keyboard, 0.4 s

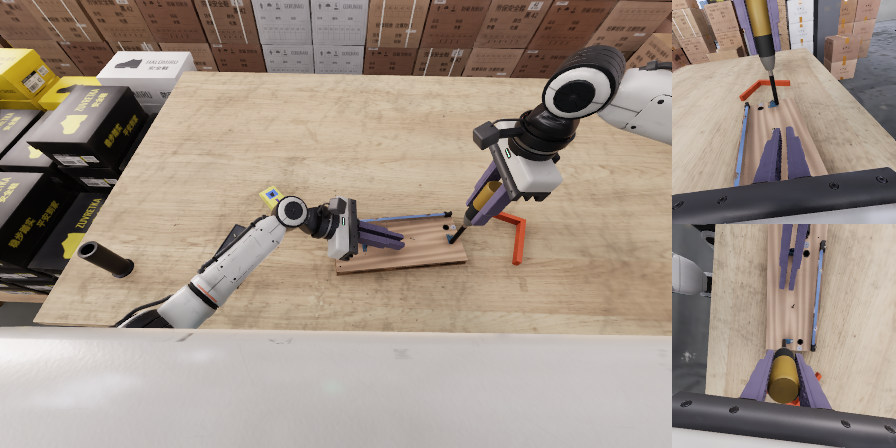R 280 433 293, -1 100 0, 1 0 100, 34. L 141 543 282, 90 43 -1, -1 0 -100, 9. Base. Camera 596, 0 86 52, 100 0 0

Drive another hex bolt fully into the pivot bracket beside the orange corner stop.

R> f6 x10
